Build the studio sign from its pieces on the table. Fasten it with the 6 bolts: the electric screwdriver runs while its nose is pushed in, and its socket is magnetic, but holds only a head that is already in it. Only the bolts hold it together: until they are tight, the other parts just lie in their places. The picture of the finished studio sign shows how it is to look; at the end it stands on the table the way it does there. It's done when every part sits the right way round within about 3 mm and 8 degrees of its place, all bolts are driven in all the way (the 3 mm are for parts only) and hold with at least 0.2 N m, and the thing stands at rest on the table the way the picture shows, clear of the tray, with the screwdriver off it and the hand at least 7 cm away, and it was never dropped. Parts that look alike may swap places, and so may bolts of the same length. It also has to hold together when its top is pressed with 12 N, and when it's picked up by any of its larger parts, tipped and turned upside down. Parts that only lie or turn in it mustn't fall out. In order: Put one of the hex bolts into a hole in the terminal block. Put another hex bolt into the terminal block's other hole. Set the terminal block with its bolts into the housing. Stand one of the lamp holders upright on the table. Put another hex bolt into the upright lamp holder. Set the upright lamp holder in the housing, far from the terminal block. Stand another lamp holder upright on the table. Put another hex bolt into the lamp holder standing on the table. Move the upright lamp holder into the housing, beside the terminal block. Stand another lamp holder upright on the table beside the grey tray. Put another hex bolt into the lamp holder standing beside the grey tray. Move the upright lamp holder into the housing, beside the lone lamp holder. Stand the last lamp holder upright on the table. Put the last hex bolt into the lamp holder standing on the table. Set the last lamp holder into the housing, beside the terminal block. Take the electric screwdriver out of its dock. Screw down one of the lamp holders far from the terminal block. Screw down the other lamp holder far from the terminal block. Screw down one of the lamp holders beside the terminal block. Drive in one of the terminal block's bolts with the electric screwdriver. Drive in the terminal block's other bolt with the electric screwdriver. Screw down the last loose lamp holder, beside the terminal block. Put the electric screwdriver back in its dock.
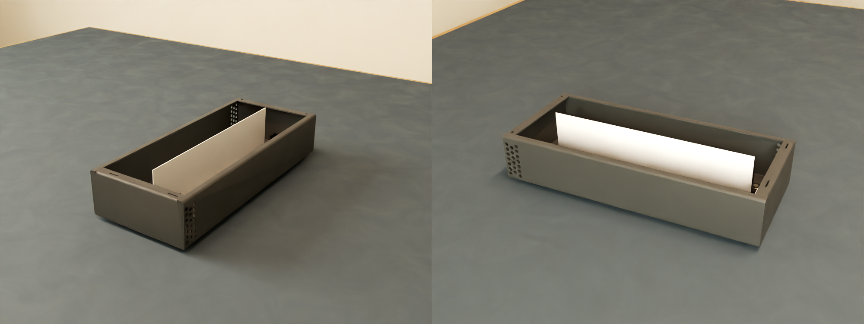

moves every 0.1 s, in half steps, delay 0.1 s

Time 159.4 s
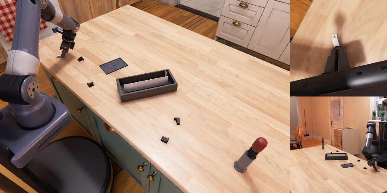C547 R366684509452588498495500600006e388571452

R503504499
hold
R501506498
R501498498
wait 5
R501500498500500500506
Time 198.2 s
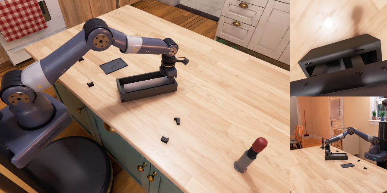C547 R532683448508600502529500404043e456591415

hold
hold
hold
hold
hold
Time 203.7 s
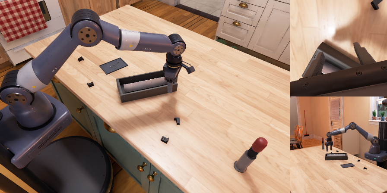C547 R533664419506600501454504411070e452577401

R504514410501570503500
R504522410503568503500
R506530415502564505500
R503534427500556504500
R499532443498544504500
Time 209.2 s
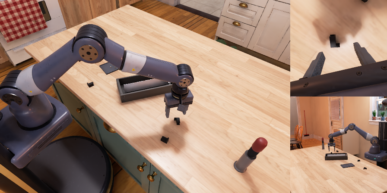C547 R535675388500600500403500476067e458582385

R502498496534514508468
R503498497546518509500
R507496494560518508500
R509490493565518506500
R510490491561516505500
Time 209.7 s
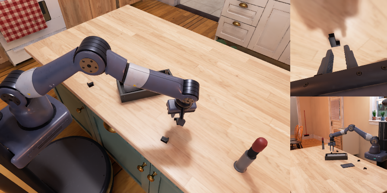C547 R536675387496594534401500488026e461588374

R508494491549510502500
R506498492538508499500
R502496494522504499500
R501496498511502500500
hold
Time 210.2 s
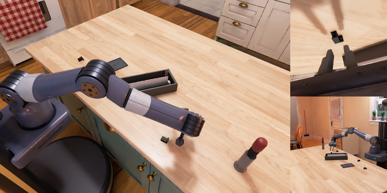C547 R538674385499572569400500498026e464598362

hold
R497498501
hold
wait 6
R498502499500500500496
R497508501
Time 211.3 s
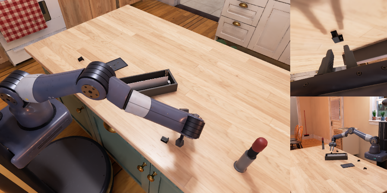C547 R538674385499571570400500498026e464599362

R497518501
R499526502
R499530502
R497528501
R497522501
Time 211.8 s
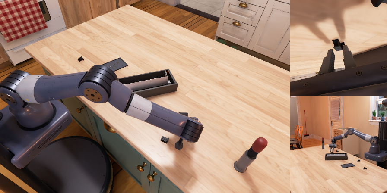C547 R538680385499571570400500498022e465603361

R500514500
R500504500
hold
R497498501498500499489
hold
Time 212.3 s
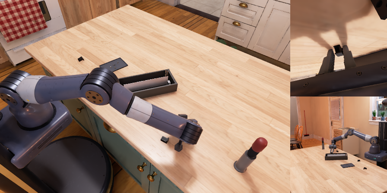C547 R538683385499571570400500498022e465605361

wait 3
R500498500501500498497
R500498500501500498506
hold
R497498501
hold
hold
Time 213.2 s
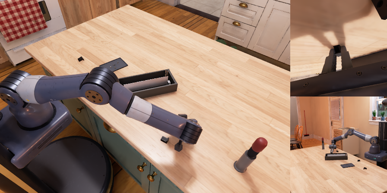C547 R539683385499571570400501498014e465604361

hold
R497496501
R497492501499500502500
R497484501494500504500
R493478501489498506500
R485476504476498511500
R480478506463498519500
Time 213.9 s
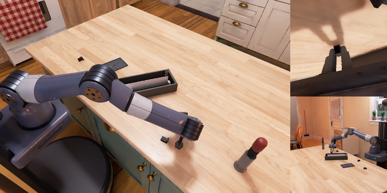C547 R538680385497574567400498498014e465602363

R476482505451498522500
R472490503442500523500
R471494502435504520500
R471496501431506518500
R472496499430506515500
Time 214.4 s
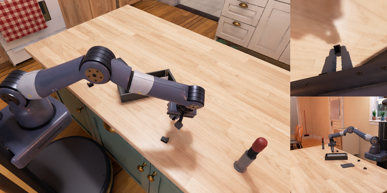C547 R532677386481595527402480504014e464593376

R474498500431506509500
R474498500429506504500
R477500499428506499500
R481504498434504495500
R485510500440500493500
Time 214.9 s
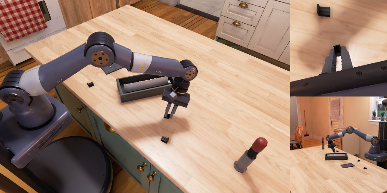C547 R526676386475591466405483525014e463592394

R487512501449498491500
R491510500464498493500
R494508499478498495500
R496510500490500498500
hold
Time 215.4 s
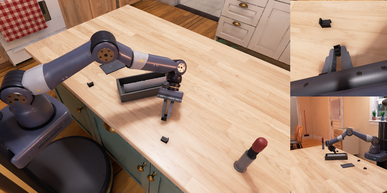C547 R523679386481571432404501528014e462598405

hold
hold
R498500499
hold
hold
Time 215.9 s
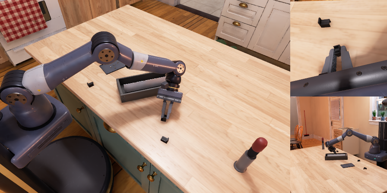C547 R523680386481570432404501528014e463599406

R498500499
R500502500
R500504500
R498504499
R496504498
R497506501
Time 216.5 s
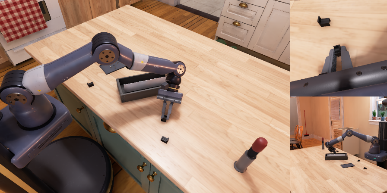C547 R523681386481570432404501528014e463600406

R497506501
R500506500
R498498499
hold
hold
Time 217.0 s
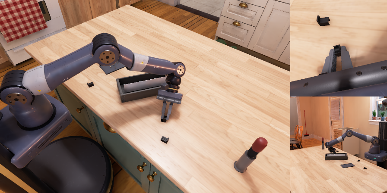C547 R523682386480570431404501528014e463601406

hold
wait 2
R498498499500500500514
R498498499500500500507
hold
hold
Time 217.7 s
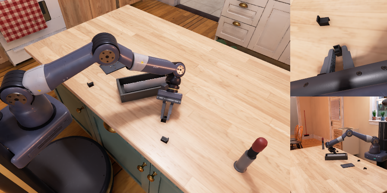C547 R523682386481570432404501528021e463600406

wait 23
R498492499
R500482500
R499468502
R498454504501498498500
R497442507503498499500
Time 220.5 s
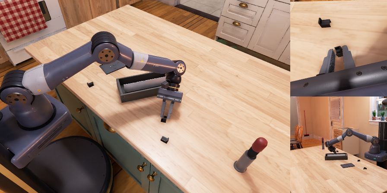C547 R523678386481570432404501528021e462598406

R492434514507496499513
R480440526514492502500
R466448542524488506500
R451468557534484513500
R439484574545478517500
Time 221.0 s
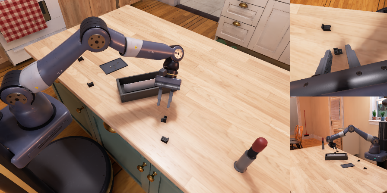C547 R519663392484577439402497522034e455583405

R432494586553476519500
R429500593559476519500
R427502593563478516500
R423502591563480515500
R426500590561484511500
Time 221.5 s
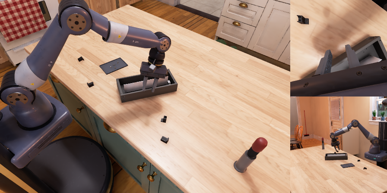C547 R501662415479595478403477492034e443567404

R429498593562486507500
R431496594563488506500
R432494590559492504500
R430492590554496502500
R430490590551498498500
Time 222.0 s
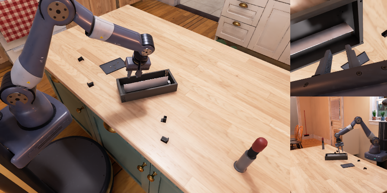C547 R481662440472592528407482467034e434558401

R431490588547500497500
R432490586545502498500
R433494584539502495500
R434498581533502495500
R436504577526502496500
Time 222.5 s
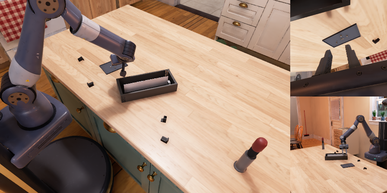C547 R463660464474573563407500462034e427554403

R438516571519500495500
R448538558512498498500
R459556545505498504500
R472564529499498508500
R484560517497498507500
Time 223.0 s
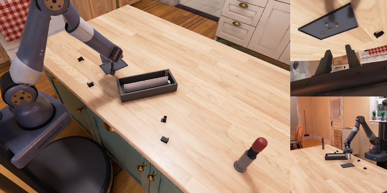C547 R448667481475564573408507463034e426557414

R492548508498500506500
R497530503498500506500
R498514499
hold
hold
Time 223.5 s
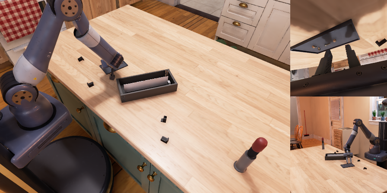C547 R445678484471564571408500462034e432565420

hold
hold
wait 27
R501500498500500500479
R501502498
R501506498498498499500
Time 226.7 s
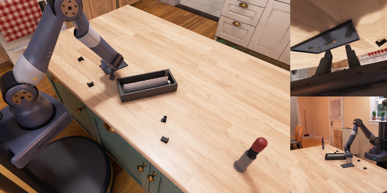C547 R446678484471564571408501462030e432565420

R501508498
R501508498
R503508499
R503508499
R501508498
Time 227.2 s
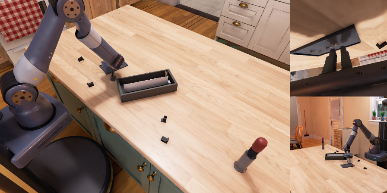C547 R446680484471565570408501461013e433566421

R500506500
R500506500
R500506500
R499504497
R499504497
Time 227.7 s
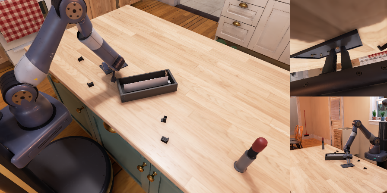C547 R446682484470565570408500461013e435568421

R499504497
R498498499
hold
hold
hold
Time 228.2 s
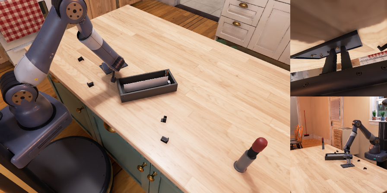C547 R446683484471565570408500461013e435568421

hold
hold
R501500498500500500494
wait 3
R498498499
R498498499500500500497
